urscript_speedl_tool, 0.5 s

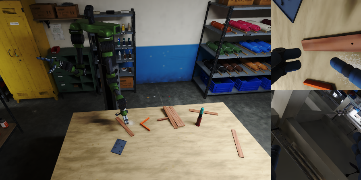R -767 567 1203, -29 -28 -91, 64 65 -41, 126, tips 0 -75 146, 12 74 147, -12 74 147. L -104 1160 1091, 22 83 -51, -19 55 82, 46, tips 0 32 130, 12 -31 130, -12 -31 131. Base. Camera 2000, -1 57 82, 100 1 0

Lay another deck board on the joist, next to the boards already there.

speedl(in_tool([0.000, 0.000, 0.000, 0.00, 0.00, 0.00]), a=5) # right
rq_move(0) # right
set_thumb([0.000, 0.000, 0.000]) # right
set_index([0.000, 0.000, 0.000]) # right
set_middle([0.000, 0.000, 0.000]) # right
speedl(in_tool([0.022, 0.016, 0.004, -0.21, 0.20, 0.83]), a=5) # left
rq_move(162) # left
set_thumb([0.000, 0.000, 0.000]) # left
set_index([0.000, 0.000, 0.000]) # left
set_middle([0.000, 0.000, 0.000]) # left
set_base([0.000, 0.000, 0.000])
